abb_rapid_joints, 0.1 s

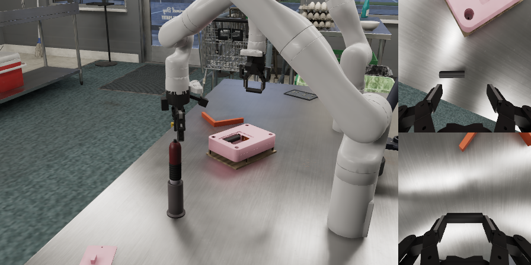R joints -19 26 -10 113 7 42 87, 443 -410 121, 0 0 -100, 99 -15 0, 66. L joints 15 48 -14 76 12 58 120, 586 109 90, -1 0 -100, -48 88 0, 79. Camera 152 1186 579, 29 -87 -39, -95 -32 0
T_ROB_R: MoveAbsJ [-18.8,26.3,-9.6,112.6,6.9,41.8,86.6], vmax, fine, tool0;
T_ROB_R: g_MoveTo 66.5;
T_ROB_L: MoveAbsJ [15.2,48.4,-13.8,75.6,11.8,57.8,120.1], vmax, fine, tool0;
T_ROB_L: g_MoveTo 79.4;

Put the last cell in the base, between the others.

T_ROB_R: MoveAbsJ [-13.5,24.8,-12.6,114.8,8.1,41.3,85.4], vmax, fine, tool0;
T_ROB_R: g_MoveTo 64.0;
T_ROB_L: MoveAbsJ [15.4,48.5,-13.4,75.7,11.8,57.2,119.3], vmax, fine, tool0;
T_ROB_L: g_MoveTo 79.3;
